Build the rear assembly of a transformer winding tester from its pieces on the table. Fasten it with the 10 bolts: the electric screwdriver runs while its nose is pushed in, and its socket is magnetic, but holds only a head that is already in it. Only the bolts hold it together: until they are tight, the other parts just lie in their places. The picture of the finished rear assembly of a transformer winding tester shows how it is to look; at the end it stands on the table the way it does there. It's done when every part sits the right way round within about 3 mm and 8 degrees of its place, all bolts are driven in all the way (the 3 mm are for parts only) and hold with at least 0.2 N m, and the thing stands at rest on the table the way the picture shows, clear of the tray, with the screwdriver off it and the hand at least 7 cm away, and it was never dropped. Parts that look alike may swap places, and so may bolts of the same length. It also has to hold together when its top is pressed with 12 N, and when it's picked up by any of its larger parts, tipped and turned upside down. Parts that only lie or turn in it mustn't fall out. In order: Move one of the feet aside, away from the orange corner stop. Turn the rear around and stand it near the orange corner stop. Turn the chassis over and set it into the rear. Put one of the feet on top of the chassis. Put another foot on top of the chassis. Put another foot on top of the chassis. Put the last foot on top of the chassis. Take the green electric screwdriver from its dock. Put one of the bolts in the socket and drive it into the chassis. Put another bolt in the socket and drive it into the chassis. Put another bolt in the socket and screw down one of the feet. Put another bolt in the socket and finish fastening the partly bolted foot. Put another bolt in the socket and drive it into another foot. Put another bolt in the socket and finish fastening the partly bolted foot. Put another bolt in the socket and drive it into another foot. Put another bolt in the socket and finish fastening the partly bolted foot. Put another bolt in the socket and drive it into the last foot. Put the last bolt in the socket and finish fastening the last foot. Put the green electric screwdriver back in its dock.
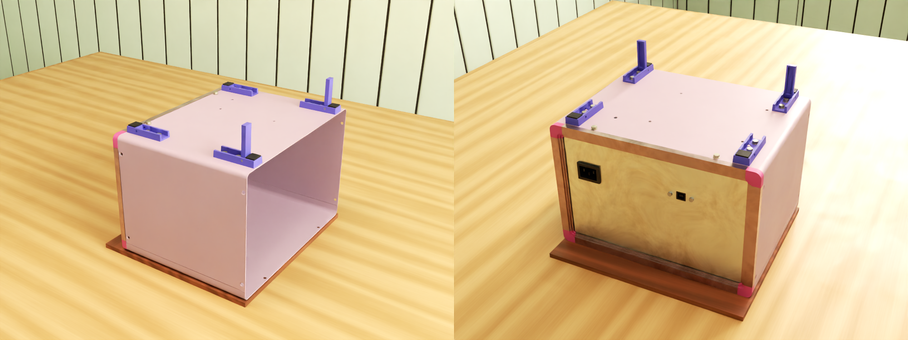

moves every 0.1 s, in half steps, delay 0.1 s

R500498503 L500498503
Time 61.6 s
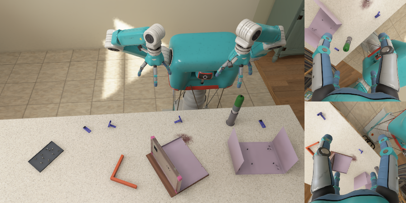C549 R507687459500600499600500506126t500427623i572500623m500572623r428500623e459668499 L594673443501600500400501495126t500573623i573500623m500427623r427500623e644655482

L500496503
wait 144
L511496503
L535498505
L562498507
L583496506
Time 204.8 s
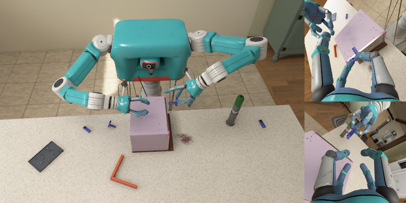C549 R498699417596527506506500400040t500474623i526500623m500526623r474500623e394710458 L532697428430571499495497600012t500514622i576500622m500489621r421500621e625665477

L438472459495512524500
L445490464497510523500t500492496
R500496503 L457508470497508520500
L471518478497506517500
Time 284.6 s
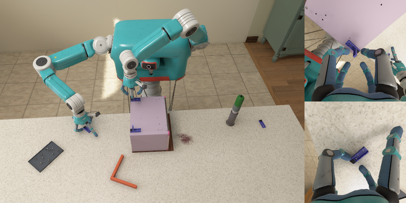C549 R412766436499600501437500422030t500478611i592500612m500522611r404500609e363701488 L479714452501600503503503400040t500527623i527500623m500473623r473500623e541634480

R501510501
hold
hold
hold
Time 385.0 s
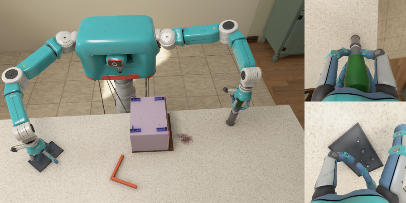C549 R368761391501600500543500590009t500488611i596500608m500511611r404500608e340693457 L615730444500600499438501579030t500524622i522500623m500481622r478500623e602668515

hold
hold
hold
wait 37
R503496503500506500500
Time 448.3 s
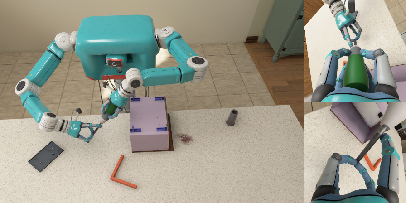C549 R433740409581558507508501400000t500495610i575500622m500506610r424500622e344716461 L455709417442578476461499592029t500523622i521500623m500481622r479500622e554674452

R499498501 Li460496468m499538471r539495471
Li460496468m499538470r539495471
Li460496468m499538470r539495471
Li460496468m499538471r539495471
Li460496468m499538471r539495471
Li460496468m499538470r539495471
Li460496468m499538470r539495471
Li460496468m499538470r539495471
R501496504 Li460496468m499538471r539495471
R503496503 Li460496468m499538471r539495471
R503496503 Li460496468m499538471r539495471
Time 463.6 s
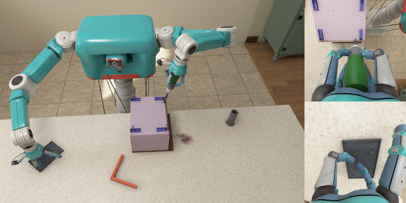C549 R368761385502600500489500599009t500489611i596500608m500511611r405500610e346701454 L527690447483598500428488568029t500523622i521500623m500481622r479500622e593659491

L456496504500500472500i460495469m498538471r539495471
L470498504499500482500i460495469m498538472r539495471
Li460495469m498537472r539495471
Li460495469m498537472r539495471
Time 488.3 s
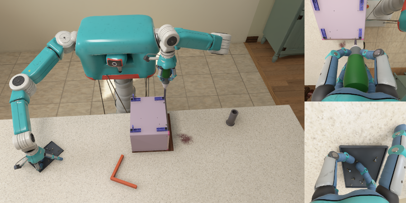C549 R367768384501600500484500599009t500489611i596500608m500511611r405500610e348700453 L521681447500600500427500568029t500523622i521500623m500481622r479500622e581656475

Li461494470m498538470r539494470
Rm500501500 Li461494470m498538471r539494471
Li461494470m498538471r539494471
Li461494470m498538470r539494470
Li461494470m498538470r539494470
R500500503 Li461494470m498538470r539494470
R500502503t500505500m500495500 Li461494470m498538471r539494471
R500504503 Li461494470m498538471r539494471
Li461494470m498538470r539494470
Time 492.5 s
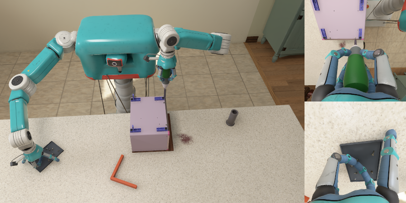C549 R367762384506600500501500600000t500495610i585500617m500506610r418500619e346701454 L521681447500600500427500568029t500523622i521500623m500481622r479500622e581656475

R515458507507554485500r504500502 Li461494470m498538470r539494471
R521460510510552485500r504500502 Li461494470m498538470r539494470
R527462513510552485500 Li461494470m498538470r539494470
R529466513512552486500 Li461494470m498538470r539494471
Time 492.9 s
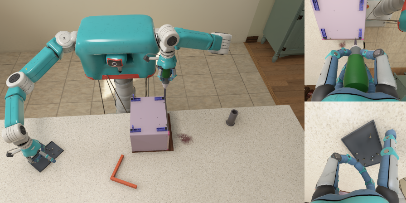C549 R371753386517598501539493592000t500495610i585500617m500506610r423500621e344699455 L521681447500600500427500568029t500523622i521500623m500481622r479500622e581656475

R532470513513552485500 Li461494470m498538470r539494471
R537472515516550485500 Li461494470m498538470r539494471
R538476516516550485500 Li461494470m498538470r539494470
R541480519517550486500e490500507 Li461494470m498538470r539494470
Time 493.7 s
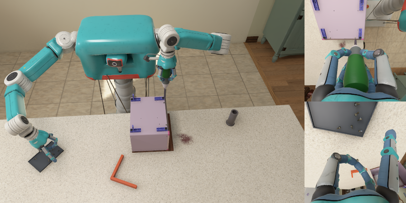C549 R388744393539592502586463535000t500495610i585500617m500506610r424500622e340700458 L521681447500600500427500568029t500523622i521500623m500481622r479500622e581656475

R546492519524548485500 L494488500499500504500i461494470m498538470r539494470e500490503
R546494519526546486500 L477468494496504513500i461494470m498538470r539494471e494472508
R545494521527546485500 L455458485491506520500i461494470m498538470r539494471e489462508
R543498522529546486500 L431468478488508525500i461494470m498538470r539494470e480476494
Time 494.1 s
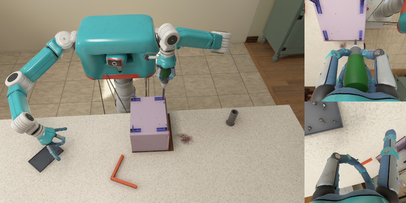C549 R398742396550587503587451496000t500495610i585500617m500506610r424500622e340702459 L519679446496600498428498569029t500523622i521500623m500481622r479500622e580654476

R542494520529544486500 L414488472488508528500i461494470m498538470r540494470
R544494519531542486500 L409510472488508528500i461494470m498538470r539494470
R545494518533542485500 L409524472488508525500i461494470m498538470r539494471
R546496519534542484500 L409534472488506522500i461494470m498538470r539494471
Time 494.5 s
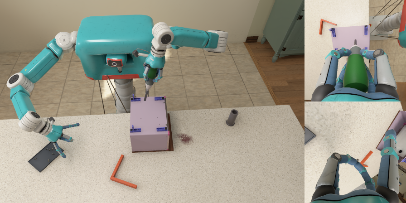C549 R408742400559581503574448458000t500495610i585500617m500506610r424500622e339706461 L501677440476597491433490573029t500523622i521500623m500481622r479500622e575652471

R545498518536540485500 L411542472488506522500i461494470m498538470r539494470
R541498516537538486500 L414548472490506521500i461494470m498538470r540494470
R539498515537538486500e503508503 L418554470488506520500i461494470m498538470r539494470
R534498515537538486500 L423558469488506520500i461494470m498538470r539494471
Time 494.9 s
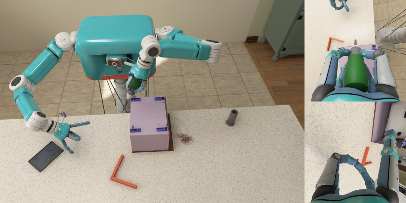C549 R418742404568573504551457426000t500495610i585500617m500506610r424500622e340710461 L482687433461591485438486577029t500523622i521500623m500481622r479500622e568659462

R529498513538536488500 L428560466488506520500i461494470m498538470r539494471
R528498512540534486500 L436562465488504520500i461494471m498538470r539494471
R524494510537530486500 L444558465488504520500i461494470m498538469r539494470
R518492510531526489500 L454550470491504517500i461494470m498538470r539494470
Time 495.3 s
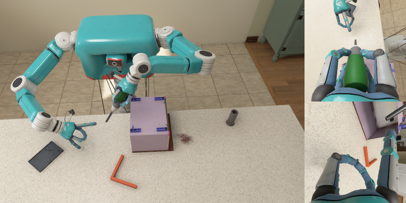C549 R425742406576565504524478406000t500495610i585500617m500506610r424500622e341712462 L466700425448583480443484581029t500523622i521500623m500481622r479500622e561670456

R514492509526520492500 L465536473493502513500i461494470m498538470r539494471
R510494507521514493500 L471516475i461494470m498538470r539494471
R506496503514510495500 L478500483497500503500i461494470m498538470r539494471
R501496501507506499500 L487494493i461494470m498538470r539494471
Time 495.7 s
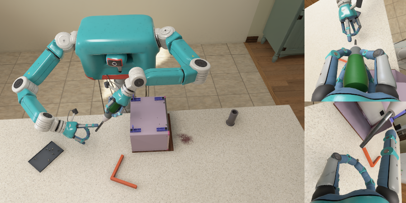C549 R428740408581559505508497400000t500495610i585500617m500506610r424500622e341714463 L457709418441577477446484583029t500523622i521500623m500481622r479500622e556678452

L497494500i461494471m498538470r539494471
Li461494471m498538470r539494471
Li461494470m498538470r539494471
Li461494470m498538470r539494471
Li461494471m498538470r539494471
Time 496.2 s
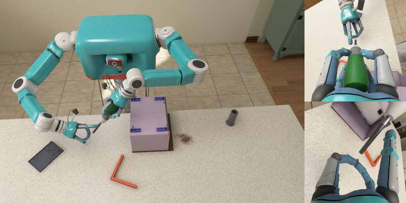C549 R428740408581558505506500400000t500495610i585500617m500506610r424500622e341714463 L455709417440577477446484583029t500523622i521500623m500481622r479500622e555678452

Li461494471m498538470r539494471
Li461494471m498538470r539494471
Li461494471m498538470r539494471
Li461494471m498538470r539494471
Li461494471m498538470r539494471
Li461494471m498538470r539494471
Li461494471m498538470r539494471
Li461494471m498538470r539494471
Li461494471m498538470r539494471
Li461494471m498538470r539494471
Li461494471m498538470r539494471
Rm500491493 Li461494471m498538470r539494471
Li461494471m498538470r539494471
Li461494471m498538470r539494471
Li461494471m498538470r539494471
Li461494471m498538470r539494471
Li461494471m498538470r539494471
Li461494471m498538470r539494471
Li461494471m498538470r539494471
Li461494471m498538470r539494471
Li461494471m498538470r539494471
Li461494471m498538470r539494471
Li461494471m498538470r539494471
Li461494471m498538470r539494471
Li461494471m498538470r539494471
Li461494471m498538470r539494471
Li461494471m498538470r539494471
Li461494471m498538470r539494471
Li461494471m498538470r539494471
Li461494471m498538470r539494471
Li461494471m498538470r539494471
Li461494471m498538470r539494471
L501494501496504499500i461494471m498538470r539494471
L500494500486518494500i461494471m498538470r539494471
L500496500475532491500i461494471m498538470r539494471
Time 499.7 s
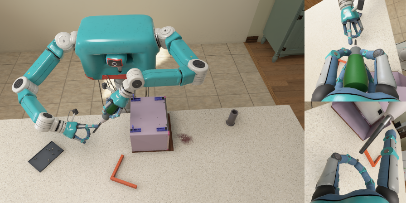C549 R428740408581558505506500400000t500495610i585500617m500506610r424500622e341714463 L455708417440577477447485584029t500523622i521500623m500481622r479500622e555678452

L499496501469542488500i461494471m498538470r539494471
L499496501466546488500i461494471m498538470r539494471
L499494501468542490500i461494471m498538470r539494471
L500494500473534490500i461494471m498538470r539494471
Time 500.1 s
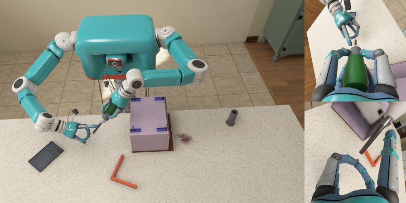C549 R429740408581558505506500400000t500495610i585500617m500506610r424500622e341714463 L455709416440577477473507596029t500523622i521500623m500481622r479500622e554678452

L500494500479526493500i461494471m498538470r539494471
L499496501485520496500i461494471m498538470r539494471
L500496503492510497500i461494471m498538470r539494471
Li461494471m498538470r539494471
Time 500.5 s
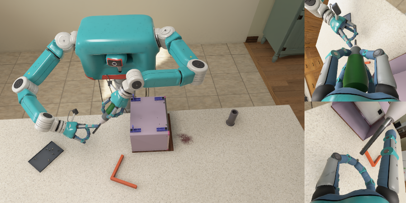C549 R428740408581558505506500400000t500495610i585500617m500506610r424500622e341714463 L455709416440577477494524597029t500523622i521500623m500481622r479500622e554678452

Li461494471m498538470r539494471
Li461494471m498538470r539494471
Li461494471m498538470r539494471
Li461494471m498538470r539494471
Li461494471m498538470r539494471
Li461494471m498538470r539494471
Li461494471m498538470r539494471
Li461494471m498538470r539494471
Li461494471m498538470r539494471
Li461494471m498538470r539494471
Li461494471m498538470r539494471
Li461494471m498538470r539494471
Li461494471m498538470r539494471
Li461494471m498538470r539494471
Li461494471m498538470r539494471
Li461494471m498538470r539494471
Li461494471m498538470r539494471
Li461494471m498538470r539494471
Li461494471m498538470r539494471
Li461494471m498538470r539494471
Li461494471m498538470r539494471
Li461494471m498538470r539494471
Li461494471m498538470r539494471
Li461494471m498538470r539494471
Li461494471m498538470r539494471
Li461494471m498538470r539494471
Li461494471m498538470r539494471
Li461494471m498538470r539494471
Li461494471m498538469r539494471
Li461494471m498538469r539494471
Li461494471m498538470r539494471
Li461494471m498538470r539494471
Li461494471m498538470r539494471
R501498501 Li461494471m498538470r539494471
R506498500 Li461494471m498538470r539494471
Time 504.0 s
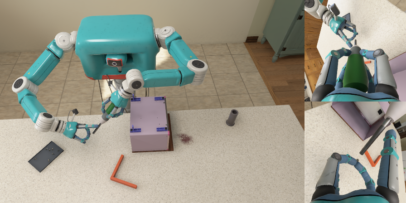C549 R429740408581558505506500400000t500495610i585500617m500506610r424500622e341714463 L455709416440577477495525597029t500523622i521500623m500481622r479500622e554678452

R511500500 Li461494471m498538469r539494471
R516500499 Li461494471m498538469r539494471
R516500499499502499500 Li461494471m498538470r539494471
R511496500 Li461494471m498538470r539494471
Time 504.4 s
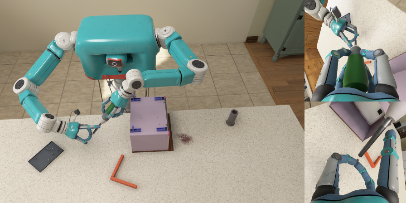C549 R431741407581558505505500400000t500495610i585500617m500506610r424500622e342714462 L455709416440577477495525597029t500523622i521500623m500481622r479500622e554678452

R508494503 Li461494471m498538470r539494471
R506492503 Li461494471m498538469r539494471
R503492506 Li461494471m498538469r539494471
Li461494471m498538470r539494471
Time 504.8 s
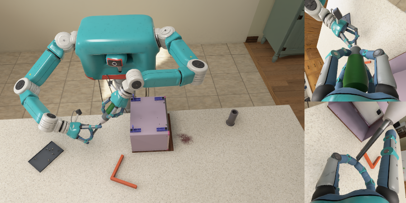C549 R433740407582557504505500400000t500495610i585500617m500506610r424500622e343715462 L455709416440577477495525597029t500523622i521500623m500481622r479500622e554678452

R500492503 Li461494471m498538470r539494471
R501494504 Li461494471m498538470r539494471
R501494507 Li461494471m498538470r539494471
Li461494471m498538470r539494471
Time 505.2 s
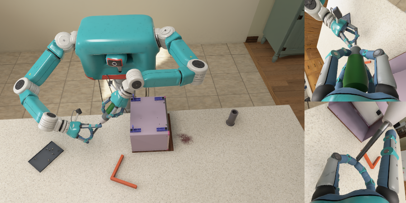C549 R433740408582558504505500400000t500495610i585500617m500506610r424500622e343714462 L455708416440577477495525597029t500523622i521500623m500481622r479500622e554678452

R500494506 Li461494471m498538470r539494471
R501494507 Li461494471m498538470r539494471
Li461494471m498538470r539494471
R501494501 Li461494471m498538469r539494471
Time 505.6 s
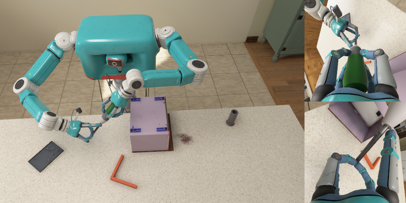C549 R433739409582557504505500400000t500495610i585500617m500506610r424500622e342714462 L455709416440577477495525597029t500523622i521500623m500481622r479500622e554678452

R503492500 Li461494471m498538469r539494471
R506492500 Li461494471m498538470r539494471
Li461494471m498538470r539494471
R503494503493510498500 Li461494471m498538470r539494472
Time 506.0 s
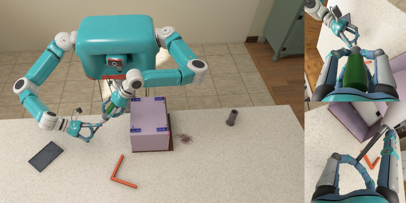C549 R433739408582558504505500400000t500494611i585500617m500506611r424500622e343714462 L455708416440577477495525597029t500523622i521500623m500481622r479500622e554678452

R501496501485520496500 Li461494471m498538470r539494472
R500496503492508497500m500491492 Li461494471m498538470r539494472
R501498501508486503500 L497498503i461494471m498538470r539494471
R501496499521474507500 Li461494471m498538470r539494471
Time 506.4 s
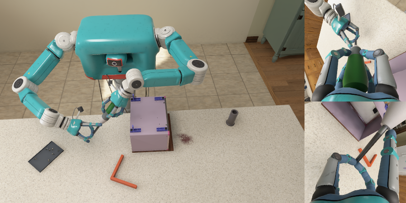C549 R433739408582556496499495400000t500495611i585500617m500506611r424500622e340715464 L455708416440577477495525597029t500523622i521500623m500481622r479500622e554678452

R503494500522472509500 Li461494471m498538470r539494472
R501494501515480504500 Li461494471m498538470r539494472
R500498503 Li461494471m498538470r539494472
Li461494471m498538470r539494472
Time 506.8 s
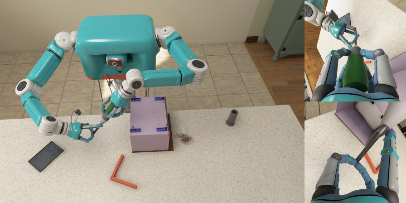C549 R433739408579559517515508402000t500494611i585500617m500506610r424500622e348712458 L455709416440577477495525597029t500523622i521500623m500481622r479500622e554678452

R499498501 Li461494471m498538470r539494471
L500494503i461494471m498538470r539494471
Li461494471m498538470r539494472
Li461494471m498538470r539494472
Rm500491493 Li461494471m498538470r539494472
Li461494471m498538470r539494471
R500498503 Li461494471m498538470r539494471
R499498504 Li461494471m498538470r539494472
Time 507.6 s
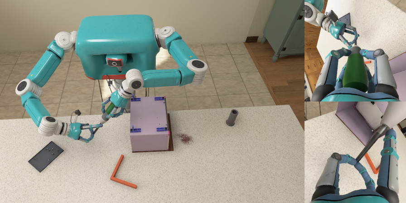C549 R433739408579559517515508402000t500494611i585500617m500506610r424500622e348713457 L455709416440577477495525597029t500523622i521500623m500481622r479500622e554678451

Li461494471m498538470r539494472
Li461494471m498538469r539494471
Li461494471m498538469r539494471
Li461494471m498538470r539494471
Li461494471m498538470r539494472
Li461494471m498538470r539494472
Li461494471m498538469r539494471
R501496501 Li461494471m498538469r539494471
Li461494471m498538469r539494471
Rt500504497m500493495 Li461494471m498538470r539494472
Rt500501499m500498498 Li461494471m498538470r539494472
Rt500499500m500501500 Li461494471m498538470r539494472
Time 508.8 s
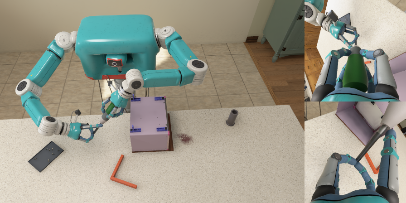C549 R433739408579559517515508402000t500494611i585500617m500506610r424500622e348713457 L455709416440577477495525597029t500523622i521500623m500481622r479500622e554678451

Rt500498500m500502500 Li461494471m498538469r539494471
Rt500496500m500504500 Li461494471m498538469r539494471
Rt500495500m500505500 Li461494471m498538469r539494471
R500496503t500495500i505500496m500505500r490500495 Li461494471m498538470r539494471
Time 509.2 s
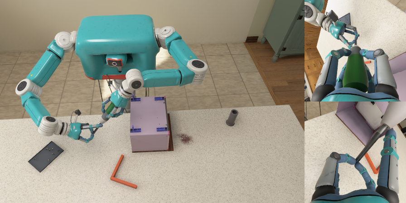C549 R433739408579559517515508402003t500492611i585500617m500508610r424500622e348713457 L455709416440577477495525597029t500523622i521500623m500481622r479500622e554678451

Ri508500494r487500493 Li461494471m498538470r539494471
Ri509500493m500502501r484500490 Li461494471m498538470r539494471
R499498501i507500494r488500491 Li461494471m498538469r539494471
R496500501i504500496r493500494 Li461494471m498538469r539494471
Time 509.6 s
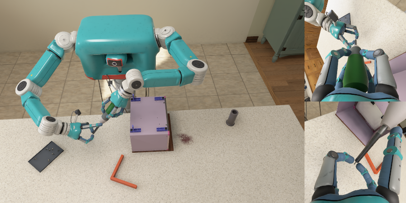C549 R433739408579559517515508402011t500488611i593500612m500512611r411500615e348713457 L455709416440577477495525597029t500523622i521500623m500481622r479500622e554678452

R490504498i503500497r495500496 Li461494471m498538470r539494471
R486508497t500500501 Li461494471m498538470r539494471
R485508496r498500498 Li461494471m498538469r539494471
R486506497r499500499 Li461494471m498538469r539494471
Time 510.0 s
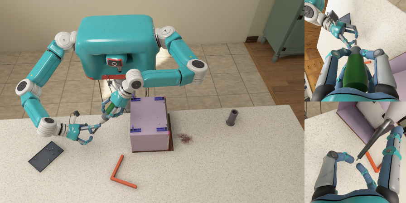C549 R431741407579559517515509402012t500487611i593500612m500512611r404500609e347713458 L455709416440577477495525597029t500523622i521500623m500481622r479500622e554678452

R490502498 Li461494471m498538469r539494471
Rr497500497 Li461494471m498538470r539494471
Rr497500497 Li461494471m498538470r539494471
Li461494471m498538469r539494471
Li461494471m498538469r539494471
